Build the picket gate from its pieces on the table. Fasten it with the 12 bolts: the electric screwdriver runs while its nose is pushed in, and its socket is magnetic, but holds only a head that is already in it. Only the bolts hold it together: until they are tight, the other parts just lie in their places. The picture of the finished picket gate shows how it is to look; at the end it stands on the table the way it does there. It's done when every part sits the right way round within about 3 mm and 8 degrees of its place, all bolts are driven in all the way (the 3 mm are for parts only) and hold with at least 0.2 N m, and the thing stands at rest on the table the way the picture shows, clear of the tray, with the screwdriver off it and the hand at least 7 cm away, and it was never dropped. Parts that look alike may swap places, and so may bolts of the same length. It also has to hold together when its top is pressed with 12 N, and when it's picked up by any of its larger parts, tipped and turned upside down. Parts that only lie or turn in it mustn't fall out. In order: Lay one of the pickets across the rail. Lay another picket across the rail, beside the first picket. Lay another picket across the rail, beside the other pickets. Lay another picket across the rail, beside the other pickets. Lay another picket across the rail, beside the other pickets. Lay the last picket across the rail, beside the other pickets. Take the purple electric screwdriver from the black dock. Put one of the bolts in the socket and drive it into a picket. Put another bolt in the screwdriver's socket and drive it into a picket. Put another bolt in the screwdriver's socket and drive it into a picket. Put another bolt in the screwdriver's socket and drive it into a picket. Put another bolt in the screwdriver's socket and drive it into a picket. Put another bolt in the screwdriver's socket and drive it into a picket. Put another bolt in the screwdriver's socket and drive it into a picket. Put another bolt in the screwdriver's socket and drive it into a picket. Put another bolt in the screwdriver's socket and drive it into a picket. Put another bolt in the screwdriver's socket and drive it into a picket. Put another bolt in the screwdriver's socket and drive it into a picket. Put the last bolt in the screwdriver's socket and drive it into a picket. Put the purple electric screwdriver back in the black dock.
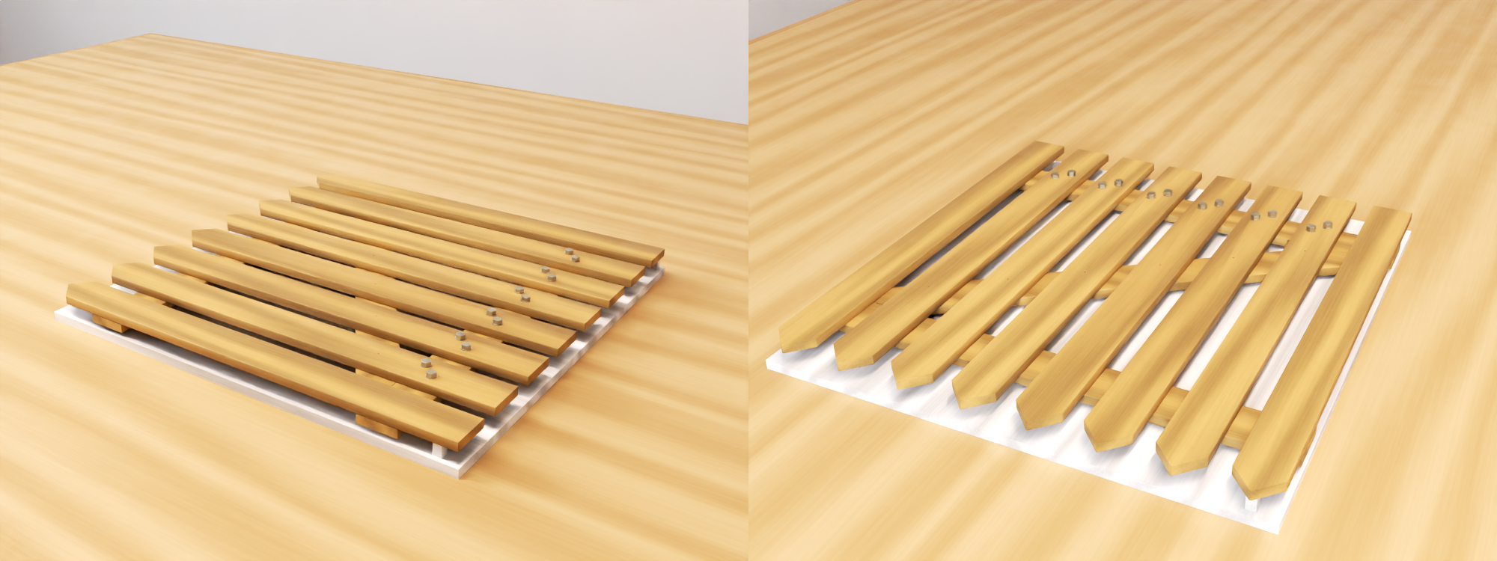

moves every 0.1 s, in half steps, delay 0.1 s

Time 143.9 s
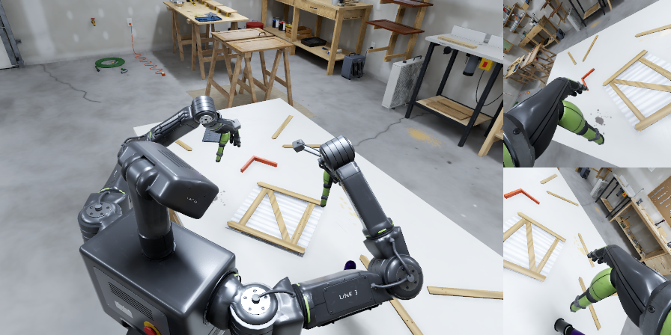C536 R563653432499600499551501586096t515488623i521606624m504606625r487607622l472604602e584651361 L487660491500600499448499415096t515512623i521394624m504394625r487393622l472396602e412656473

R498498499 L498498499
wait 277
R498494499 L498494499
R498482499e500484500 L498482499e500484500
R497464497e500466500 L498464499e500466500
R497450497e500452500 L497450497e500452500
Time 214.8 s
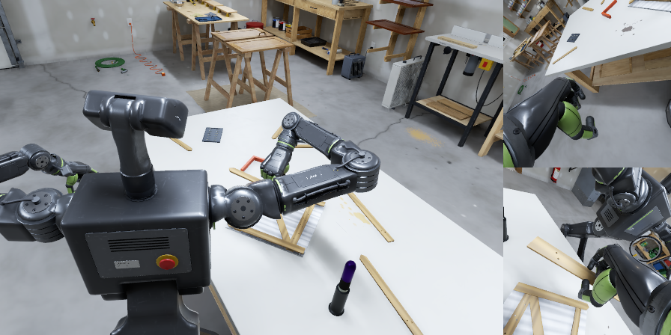C536 R520674465496599488451488414012t517528606i518566607m507545563r490543556l478542551e567626436 L355695475500600499456499410024t516480607i516426607m506457574r490460566l479461559e306636386

B532515535
B518508520
hold
hold
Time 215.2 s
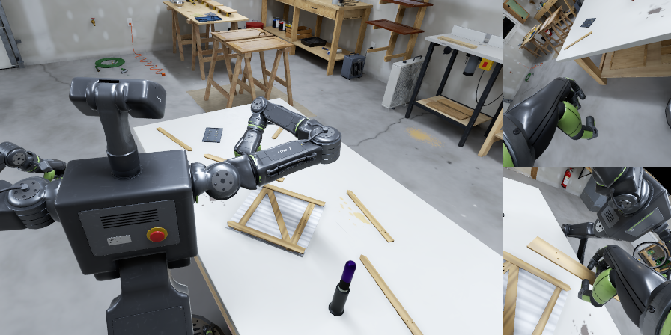C536 R505673481497599488459488410012t517528606i518566607m507545563r490543556l478542551e559627452 L340694477501600499464500407024t516480607i516426607m506457574r490460566l479461559e301637385

hold
hold
hold
hold
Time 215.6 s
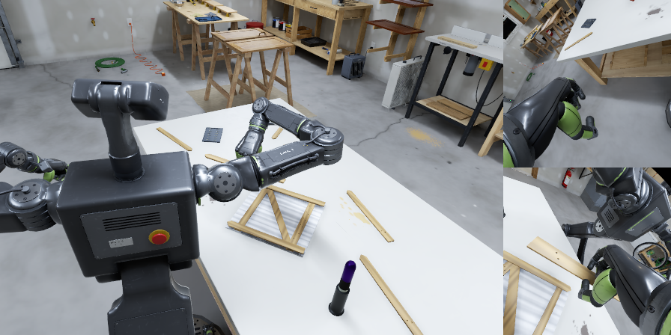C536 R507673480496599489459488409012t517528606i518566607m507545563r490543556l478542551e559626452 L342693476500600500464500407024t516480607i516426607m506457574r490460566l479461559e301636385

hold
hold
Ri501494498
hold
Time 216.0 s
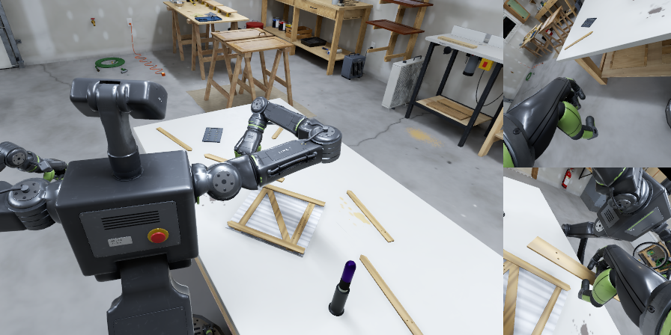C536 R506673481497599488459488410012t517528606i518566607m507545563r490543556l478542551e558626452 L341694477500600499464500407024t516480607i516426607m506457574r490460566l479461559e301636385

hold
hold
hold
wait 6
R501510498498498499500
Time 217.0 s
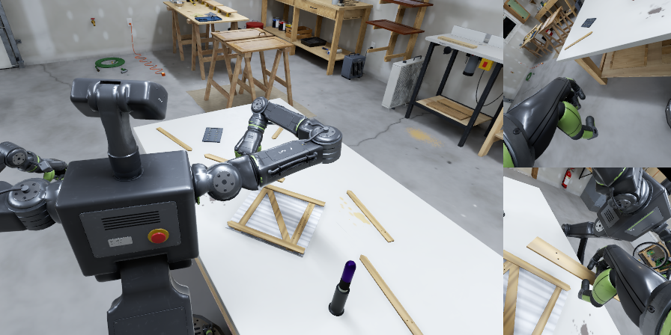C536 R506673481497599488459488410012t517528606i518566607m507545563r490543556l478542551e558626452 L341694477500600499464500407024t516480607i516426607m506457574r490460566l479461559e301636385

R503526497495496496500
R508550494495494493500
R512570492496492489500
R519584487505496488500
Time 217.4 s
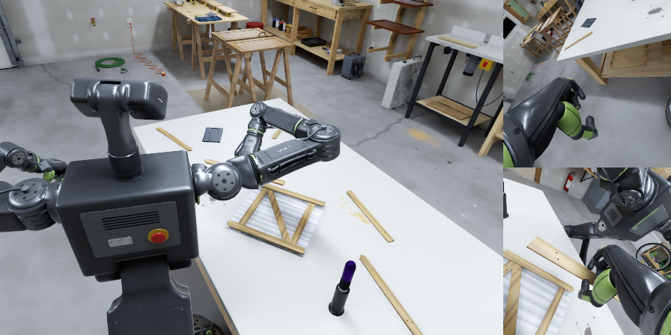C536 R507682480501599485462487409012t517528606i518566607m507545563r490543556l478542551e557625455 L341694477500600499464500407024t516480607i516426607m506457574r490460566l479461559e301636385

R525588482513502490500
R534588474518506494500
R541584469520508498500
R545580467516508503500
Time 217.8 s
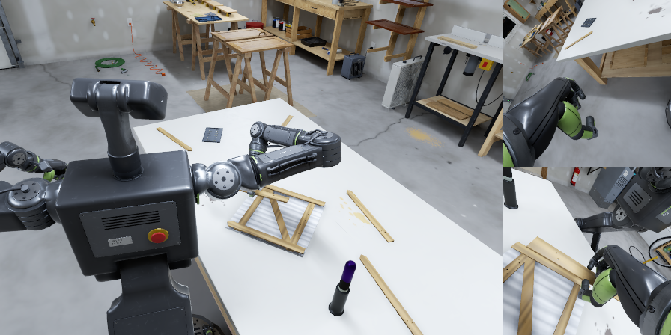C536 R513698477507599492460496408012t517528606i518566607m507545563r490543556l478542551e560632450 L341694477500600499464500407024t516480607i516426607m506457574r490460566l479461559e301636385

R551576467509506505500e515580422
R555574468499504507500i501494497
R557570469490500510500
R547562474487496510500
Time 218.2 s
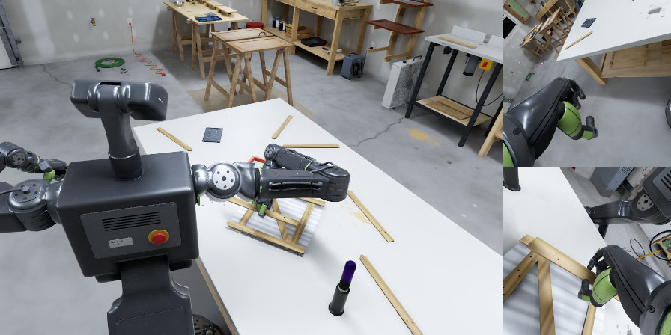C536 R525718469502600497456499410012t517528606i518566607m507545563r490543556l478542551e564650432 L341694476500600500464500407024t516480607i516426607m506457574r490460566l479461559e301637385

R538554479485496509500
R523538488491498505500
R511522496496498502500
R501512498
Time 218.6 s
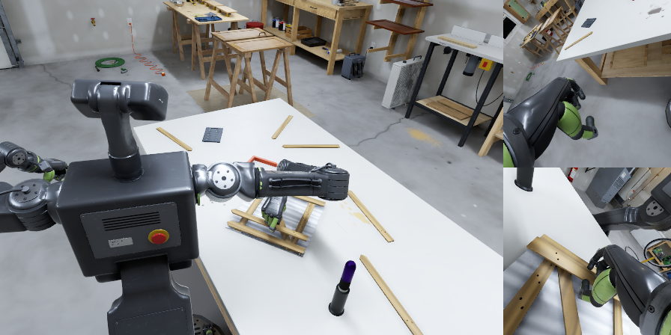C536 R532728465497599489458489410012t517528606i518566607m507545563r490543556l478542551e564648435 L341694477500600500464500407024t516480607i516426607m506457574r490460566l479461559e301637385

hold
R498502499
R500502500
R500502500
